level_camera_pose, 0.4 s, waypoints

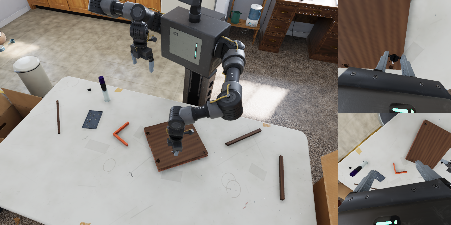R -136 758 980, 1 100 0, 80 0 -60, 110. L 45 1050 619, 1 100 1, 16 0 -99, 34. Base. Camera 1166, 1 76 65, 100 -1 0
R466690495501600500580500440110 L511762405501600501516500401034 B500500500

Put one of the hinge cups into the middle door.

R466689495 L489768399500600500529499404026
